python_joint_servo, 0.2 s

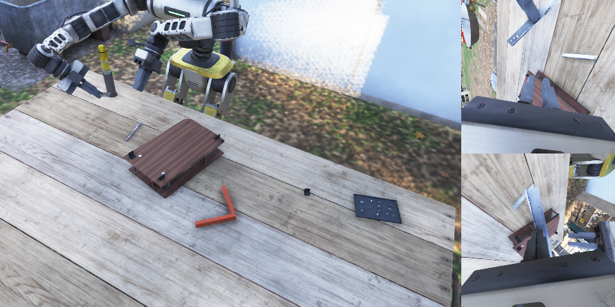R joints 73 26 -62 61 -67 98 -38, 496 -87 199, -37 61 -70, -85 8 52, 1. L joints 113 22 -110 129 -122 79 22, 419 34 229, 68 -6 -74, -74 2 -68, 17. Torso joints 385. Base. Camera 1196 763 921, -65 -30 -70, -46 89 6
right.servo_j([1.268, 0.454, -1.077, 1.066, -1.176, 1.716, -0.660])
right.gripper.move(0.001)
left.servo_j([1.979, 0.377, -1.919, 2.253, -2.134, 1.373, 0.390])
left.gripper.move(0.017)
torso.move(0.385)
base.move(0.000, 0.000, 0.000)

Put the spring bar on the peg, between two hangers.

right.servo_j([1.268, 0.454, -1.077, 1.067, -1.176, 1.717, -0.661])
right.gripper.move(0.000)
left.servo_j([2.015, 0.238, -1.949, 2.221, -2.204, 1.406, 0.274])
